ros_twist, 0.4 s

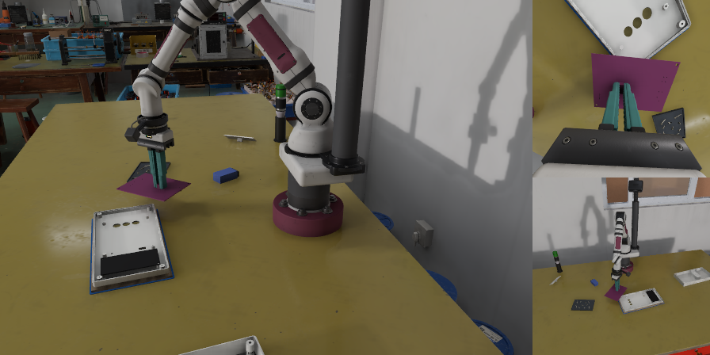R 344 -125 837, -1 -1 -100, 77 -64 0, 7. Camera 314 918 1303, -20 -89 -41, -97 22 0

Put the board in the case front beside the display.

twist: {linear: {x: 0.106, y: 0.198, z: -0.018}, angular: {x: -0.02, y: 0.01, z: -1.05}}
gripper: {position: 0.000}
